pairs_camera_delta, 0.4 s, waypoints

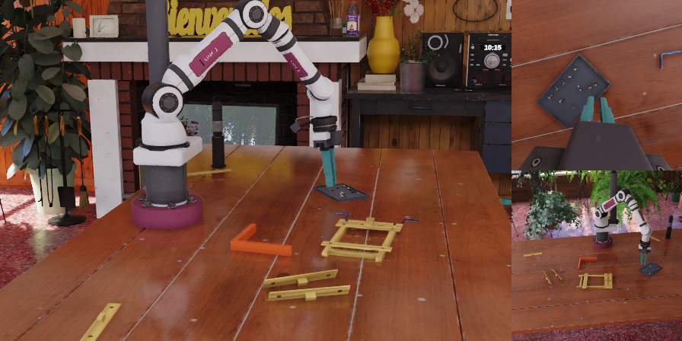R 201 29 1922, 13 98 17, -51 21 -84, 11. Camera 514, -1 -97 -23

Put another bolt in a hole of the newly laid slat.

position x=-3 y=-5 z=+59 rotation rx=-0.4 ry=-10.6 rz=-3.0 grip=-1
